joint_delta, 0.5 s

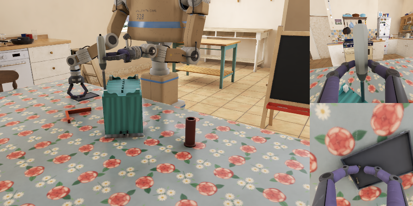R joints 33 -10 18 49 56 -69 146, 417 -312 1, 0 0 -100, -87 50 0, 10, tips 0 -14 130, 0 13 130. L joints 11 2 -15 97 5 -18 93, 592 178 322, 99 -17 -2, -17 -99 0, 23, tips 0 21 145, 0 -19 146. Torso joints 605. Base. Camera 1268 1015 494, -72 -61 -33, -64 77 -1

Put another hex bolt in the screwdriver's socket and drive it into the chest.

R582459704444578661318501t500500501i500500500 L498500500497499498501485t500474488i500538479
